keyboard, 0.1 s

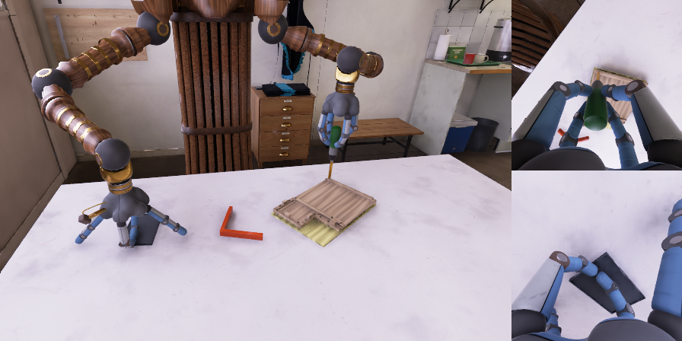R -355 623 699, 0 100 0, -14 0 99, 4, tips 0 -12 162, 146 0 157, 0 12 162, -146 0 157. L 295 439 1036, -3 100 1, 97 3 22, 29, tips 0 25 178, 24 0 178, 0 -24 178, -24 0 178. Base. Camera 629, 1 48 88, 100 -1 0

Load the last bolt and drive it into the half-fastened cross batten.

R> f1 w2 L> x15
